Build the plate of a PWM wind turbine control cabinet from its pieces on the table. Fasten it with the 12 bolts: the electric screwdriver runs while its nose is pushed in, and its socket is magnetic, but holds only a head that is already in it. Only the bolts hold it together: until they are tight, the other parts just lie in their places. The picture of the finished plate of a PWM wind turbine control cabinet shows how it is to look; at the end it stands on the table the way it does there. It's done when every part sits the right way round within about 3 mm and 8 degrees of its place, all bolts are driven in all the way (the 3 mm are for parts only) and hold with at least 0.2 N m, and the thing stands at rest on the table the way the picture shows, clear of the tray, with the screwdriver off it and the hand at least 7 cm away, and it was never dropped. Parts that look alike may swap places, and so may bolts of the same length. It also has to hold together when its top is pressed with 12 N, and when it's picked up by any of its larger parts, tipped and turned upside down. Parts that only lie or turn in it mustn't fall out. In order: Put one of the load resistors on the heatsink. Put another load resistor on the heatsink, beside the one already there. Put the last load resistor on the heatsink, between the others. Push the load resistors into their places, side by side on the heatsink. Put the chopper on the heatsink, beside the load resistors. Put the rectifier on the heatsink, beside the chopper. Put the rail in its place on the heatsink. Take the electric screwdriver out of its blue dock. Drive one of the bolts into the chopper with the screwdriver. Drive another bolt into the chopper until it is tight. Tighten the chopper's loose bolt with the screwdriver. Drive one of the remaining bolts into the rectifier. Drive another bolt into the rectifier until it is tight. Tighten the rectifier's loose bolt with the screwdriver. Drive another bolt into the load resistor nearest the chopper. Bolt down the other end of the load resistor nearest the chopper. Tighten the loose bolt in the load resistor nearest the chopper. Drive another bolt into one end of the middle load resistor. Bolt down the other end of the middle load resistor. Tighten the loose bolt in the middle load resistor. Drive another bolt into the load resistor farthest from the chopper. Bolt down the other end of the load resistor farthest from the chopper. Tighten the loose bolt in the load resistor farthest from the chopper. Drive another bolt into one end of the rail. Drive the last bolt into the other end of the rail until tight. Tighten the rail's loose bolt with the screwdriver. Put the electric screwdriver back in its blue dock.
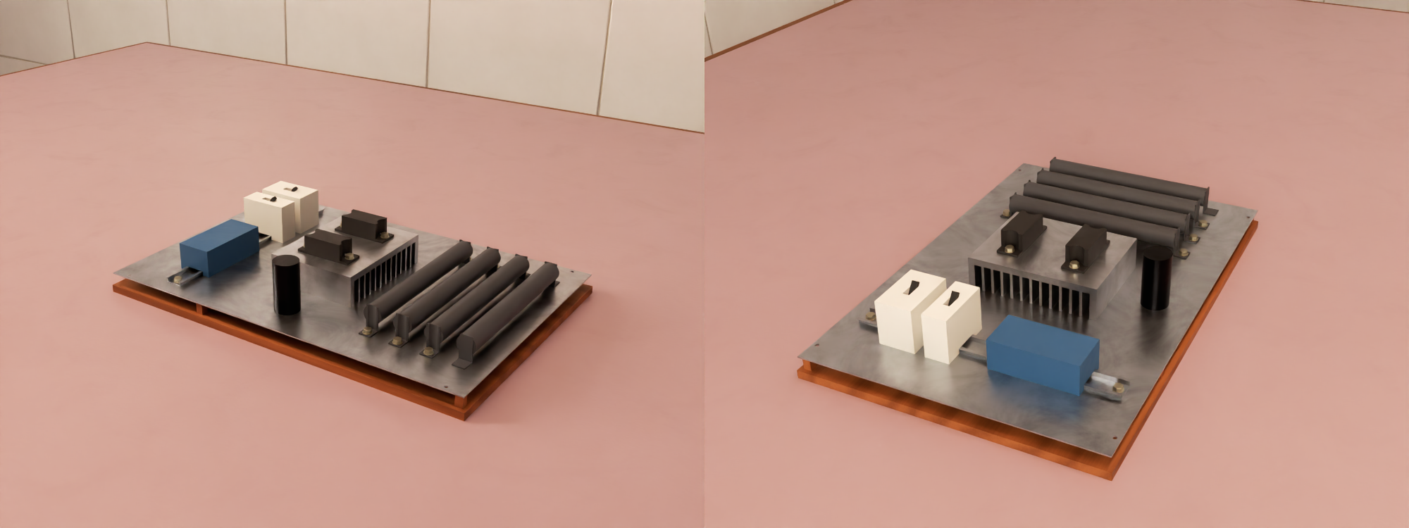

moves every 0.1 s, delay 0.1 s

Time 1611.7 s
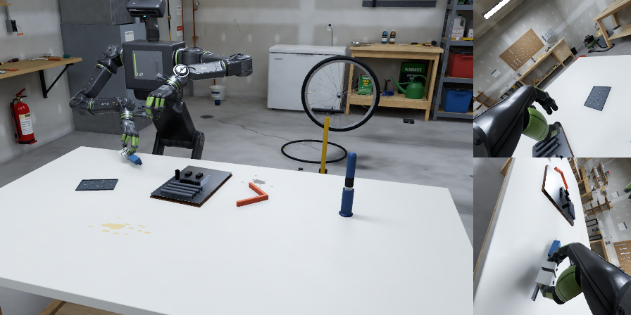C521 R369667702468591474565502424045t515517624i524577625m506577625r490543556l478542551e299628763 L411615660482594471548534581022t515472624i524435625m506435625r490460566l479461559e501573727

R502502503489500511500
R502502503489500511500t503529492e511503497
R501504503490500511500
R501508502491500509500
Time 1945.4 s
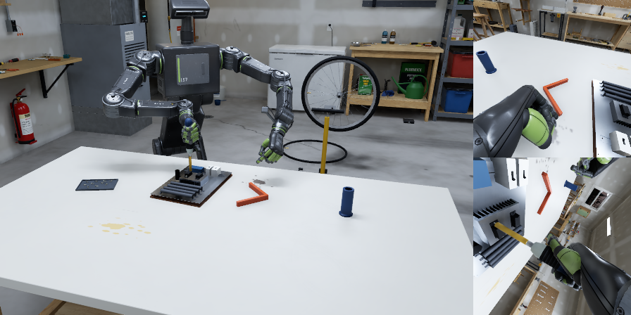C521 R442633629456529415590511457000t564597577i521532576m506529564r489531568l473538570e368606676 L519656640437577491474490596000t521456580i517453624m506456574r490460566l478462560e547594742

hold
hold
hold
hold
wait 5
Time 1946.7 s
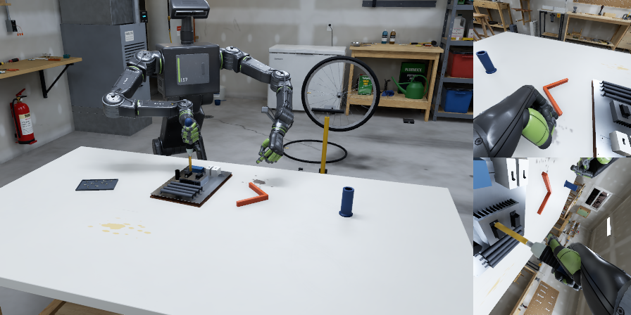C521 R442633629456529415590511457000t564597577i521532576m506529564r489531568l473538570e368606676 L519656640437577491474490596000t521456580i517453624m506456574r490460566l478462560e547594742

hold
hold
R500499502
R499500501
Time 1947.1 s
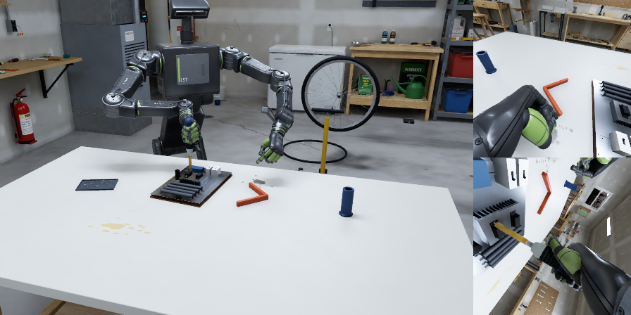C521 R442633629456529415590511457000t564597577i521532576m506529564r489531568l473538570e368606676 L519656640437577491474490596000t521456580i517453624m506456574r490460566l478462560e547594742

R499500500
hold
R500498501
hold
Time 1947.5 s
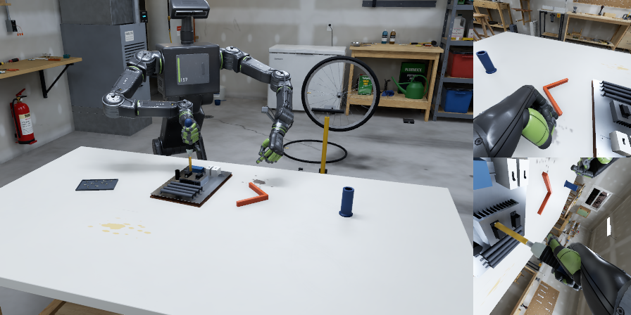C521 R442633629456529415590511457000t564597577i521532576m506529564r489531568l473538570e368607676 L519656640437577491474490596000t521456580i517453624m506456574r490460566l478462560e547594742

R500499501
R500499502
hold
hold
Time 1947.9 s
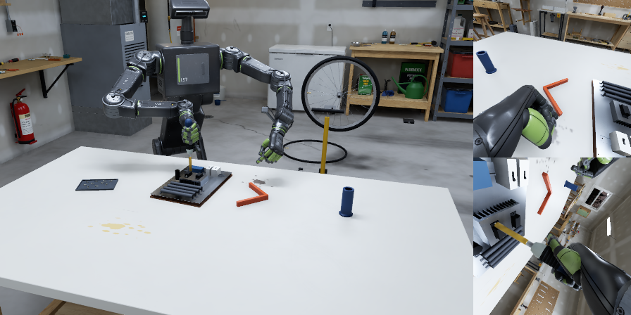C521 R442633629456529415590511457000t564597577i521532576m506529564r489531568l473538570e368607676 L519656640437577491474490596000t521456580i517453624m506456574r490460566l478462560e547594742

R499499501500500500500
hold
R498499500
hold
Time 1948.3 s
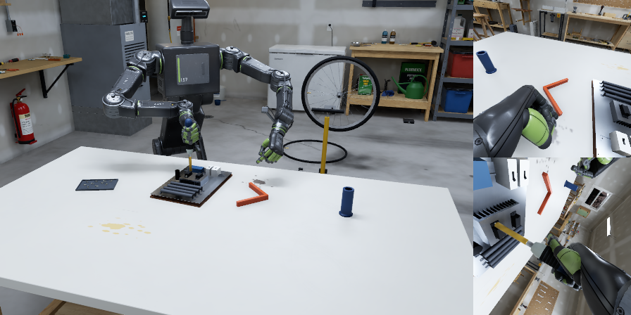C521 R442633629456529415590511457000t564597577i521532576m506529564r489531568l473538570e368607676 L519656640437577491474490596000t521456580i517453624m506456574r490460566l478462560e547594742

R499499501l500500497
hold
hold
hold
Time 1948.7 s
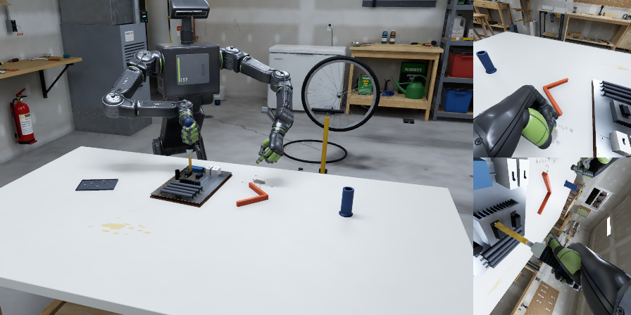C521 R442633629456529415590511457000t564597577i521532576m506529564r489530568l473538570e367607676 L519656640437577491474490596000t521456580i517453624m506456574r490460566l478462560e546594742

hold
hold
hold
hold
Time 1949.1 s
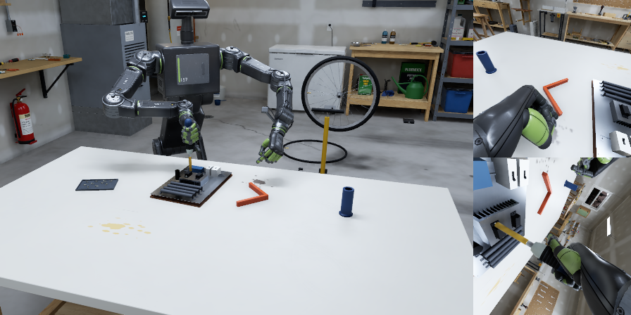C521 R442633629456529415590511457000t564597577i521532576m506529564r489530568l473538570e367607676 L519656640437577491474490596000t521456580i517453624m506456574r490460566l478462560e546594742

hold
hold
hold
hold
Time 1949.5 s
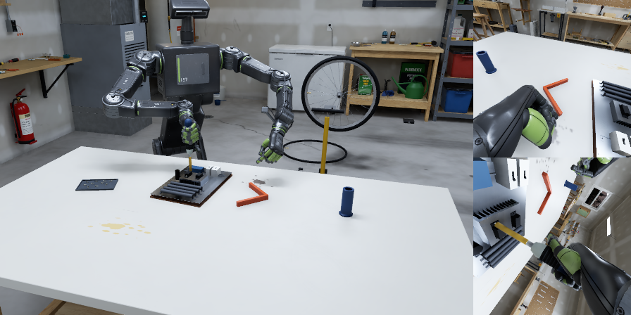C521 R442633629456529415590511457000t564597577i521532576m506529564r489530568l473538570e367607676 L519656640437577491474490596000t521456580i517453624m506456574r490460566l478462560e546594742

hold
hold
hold
hold
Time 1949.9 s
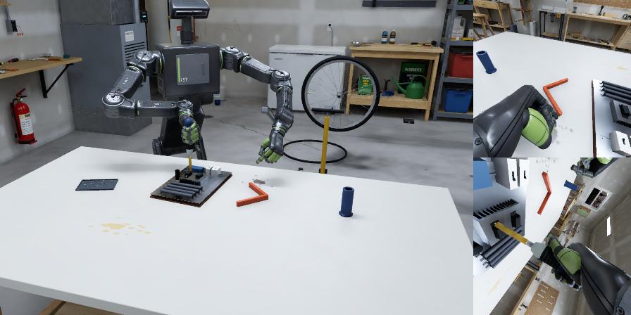C521 R442633629456529415590511457000t564597577i521532576m506529564r489530568l473538570e367607676 L519656640437577491474490596000t521456580i517453624m506456574r490460566l478462560e546594742

Rr500502495
hold
hold
Rr500502494
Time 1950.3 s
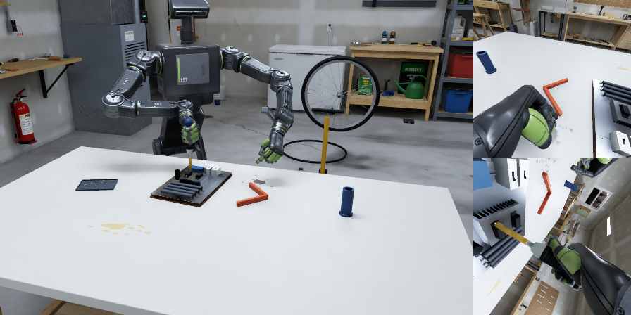C521 R442633629456529415590511457000t564597577i521532576m506529564r489530567l473538570e367607676 L519656640437577491474490596000t521456580i517453624m506456574r490460566l478462560e546594742

hold
hold
hold
R499499500
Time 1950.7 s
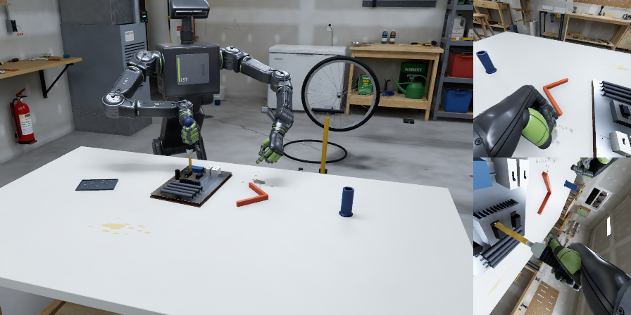C521 R442633629456529415590511457000t564597577i521532576m506529564r489530567l473538570e367607676 L519656640437577491474490596000t521456580i517453624m506456574r490460566l478462560e546594742

R499501500
hold
R498502500
R498503500
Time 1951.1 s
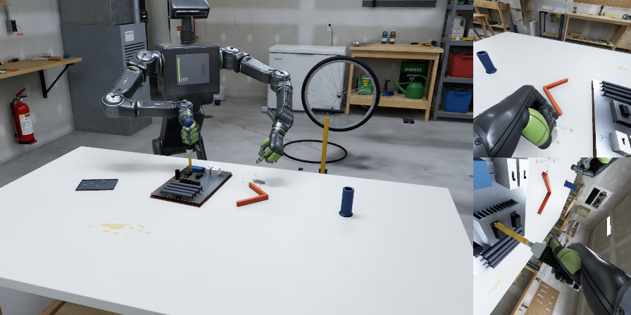C521 R442633628456530415590510457000t564597577i521532576m506529564r489530567l473538570e367607676 L519656641437577491474490596000t521456580i517453624m506456574r490460566l478462560e546594742

R499503500
R499503500
Ri500500496
R498503501
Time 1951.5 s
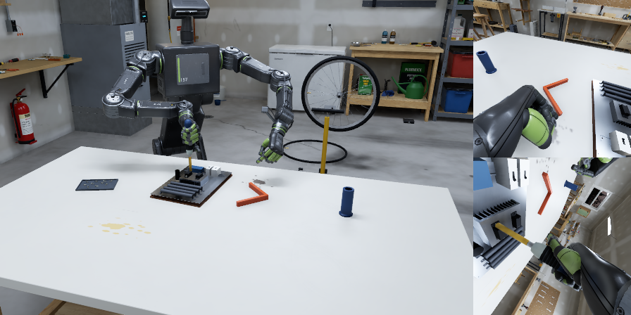C521 R442634628456530415590510457000t564597577i521532576m505529564r489530567l473538570e367607676 L519656641437577491474490596000t521456580i517453624m506456574r490460566l478462560e546594741

hold
R499503501
hold
hold
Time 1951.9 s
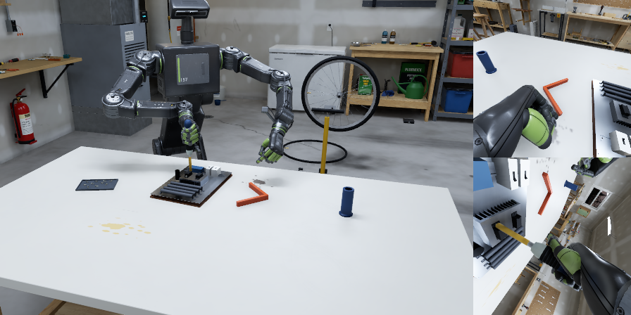C521 R442634628456530415590510457000t564598577i521532576m505529564r489530567l473538570e367607676 L519656641437577491474490596000t521456580i517453624m506456574r490460566l478462560e546594741

hold
hold
hold
hold
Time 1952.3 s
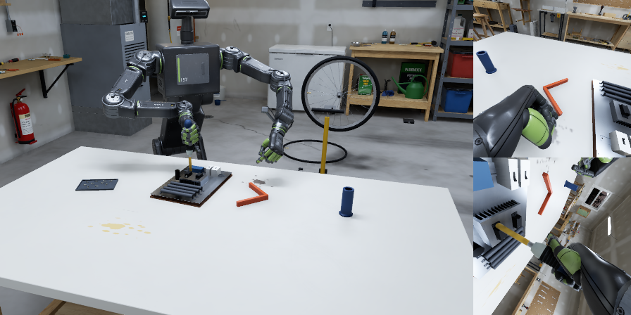C521 R442634628456530415590510457000t564598577i521532576m505529564r489530567l473538570e367607676 L519656641437577491474490596000t521456580i517453624m506456574r490460566l478462560e546594741

hold
hold
R499503501
hold
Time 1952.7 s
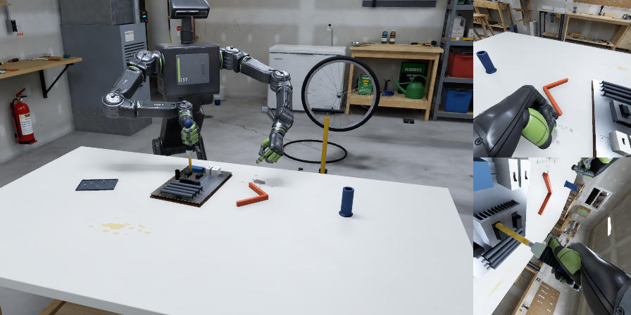C521 R442634628456530415590510457000t564598577i521532576m505529564r489530567l473538570e367607676 L519656641437577491474490596000t521456580i517453624m506456574r490460566l478462560e546594741

hold
hold
hold
R499503501
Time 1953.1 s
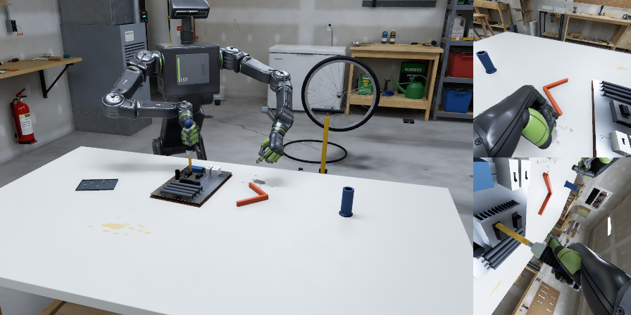C521 R442635628456530415590510457000t564598577i521532576m505529564r489530566l473538570e367607676 L519656641437577491474490596000t521456580i517453624m506456574r490460566l478462560e546594741

hold
hold
hold
hold
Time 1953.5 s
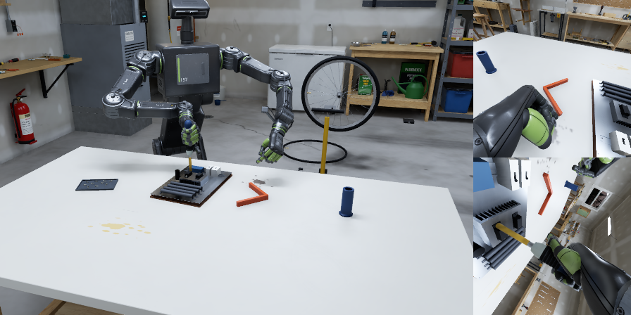C521 R442635628456530415590510457000t564598577i521532576m505529564r489530566l473538570e367607677 L519656641437577491474490596000t521456580i517453624m506456574r490460566l478462560e546594741

hold
hold
hold
hold
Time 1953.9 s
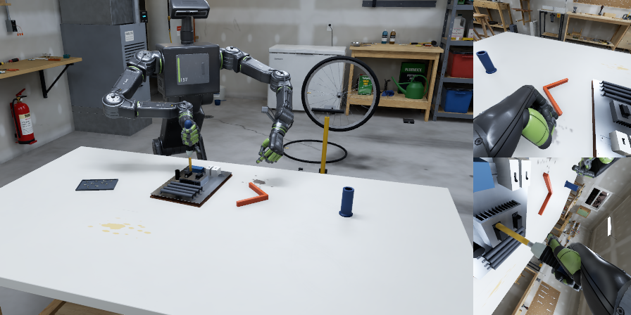C521 R442635628456530415590510457000t564598577i521532576m505529564r489530566l473538570e367607677 L519656641437577491474490596000t521456580i517453624m506456574r490460566l478462560e546594741

hold
hold
hold
hold
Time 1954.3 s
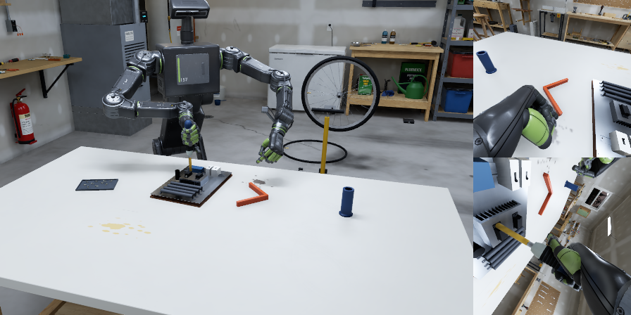C521 R442635628456530415590510457000t564598577i521532576m505529564r489530566l473538570e367607677 L519656641437577491474490596000t521456580i517453624m506456574r490460566l478462560e546594741

hold
hold
hold
Rm500502495
